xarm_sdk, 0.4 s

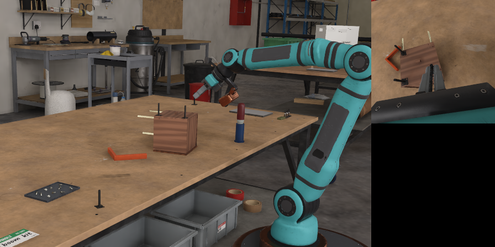R 545 -39 235, 70 11 -70, 17 -99 1, 6. Base. Camera -500 1740 555, 51 -83 -21, -85 -53 3
arm.set_servo_cartesian([544.8, -39.5, 234.7, 179.1, -45.5, 10.4])
arm.set_gripper_position(43)
base.move(0.0, 0.0, 0.0)

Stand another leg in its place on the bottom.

arm.set_servo_cartesian([545.6, -48.5, 206.9, 179.8, -47.5, 8.8])
arm.set_gripper_position(0)
